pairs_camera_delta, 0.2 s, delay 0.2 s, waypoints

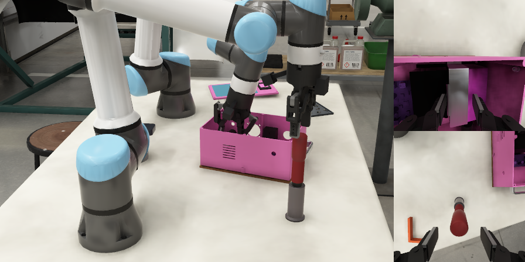R 238 -15 1193, 2 92 38, 49 -34 80, 70. L 97 8 1552, -22 86 46, -89 -37 27, 45. Camera 690, -2 -92 -38

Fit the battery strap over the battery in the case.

R: position x=+0 y=+0 z=+0 rotation rx=-0.1 ry=+0.0 rz=-0.2 grip=-1 | L: position x=-3 y=-1 z=+1 rotation rx=+1.2 ry=-1.0 rz=+2.4
